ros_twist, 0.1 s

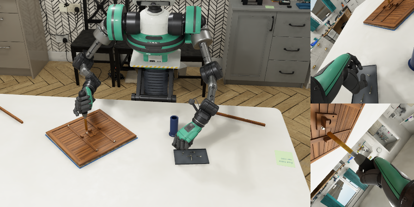R 602 -320 179, 76 -65 -4, 64 75 -14, 0, tips 36 65 102, 20 37 69, 5 35 70, -9 30 66, -21 29 65. L 651 177 41, -2 -3 -100, -56 83 -1, 6, tips 17 -32 107, 18 -62 108, 7 -44 74, -10 -40 66, -21 -39 60. Base. Camera 1854 163 1027, -84 -8 -53, -9 100 0

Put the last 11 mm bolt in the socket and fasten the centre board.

right_twist: {linear: {x: 0.000, y: 0.000, z: 0.000}, angular: {x: 0.00, y: 0.00, z: 0.00}}
right_gripper: {position: 0.000}
right_thumb: {thumb_x: 0.000, thumb_y: 0.000, thumb_z: 0.000}
right_index: {index_x: 0.000, index_y: 0.000, index_z: 0.000}
right_middle: {middle_x: 0.000, middle_y: 0.000, middle_z: 0.000}
right_ring: {ring_x: 0.000, ring_y: 0.000, ring_z: 0.000}
right_little: {little_x: 0.000, little_y: 0.000, little_z: 0.000}
left_twist: {linear: {x: 0.009, y: 0.001, z: -0.009}, angular: {x: -0.04, y: -0.07, z: -0.09}}
left_gripper: {position: 0.006}
left_thumb: {thumb_x: 0.000, thumb_y: 0.000, thumb_z: 0.000}
left_index: {index_x: 0.000, index_y: 0.000, index_z: 0.000}
left_middle: {middle_x: 0.000, middle_y: 0.000, middle_z: 0.000}
left_ring: {ring_x: 0.000, ring_y: 0.000, ring_z: 0.000}
left_little: {little_x: 0.000, little_y: 0.000, little_z: 0.000}
cmd_vel: {linear: {x: 0.000, y: 0.000}, angular: {z: 0.00}}
